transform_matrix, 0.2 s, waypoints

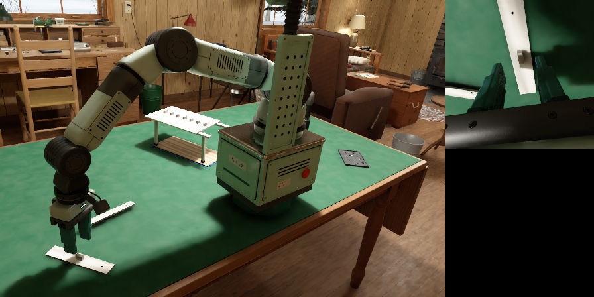R 35 574 820, 1 0 -100, -57 82 0, 42. Camera -661 738 1392, 69 -58 -42, -61 -79 8
matrix: -0.822 -0.570 0.006 0.035 -0.570 0.822 0.001 0.574 -0.005 -0.003 -1.000 0.820; gripper: 0.042

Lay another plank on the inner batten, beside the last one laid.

matrix: -0.821 -0.570 0.006 0.035 -0.570 0.821 -0.002 0.574 -0.004 -0.005 -1.000 0.818
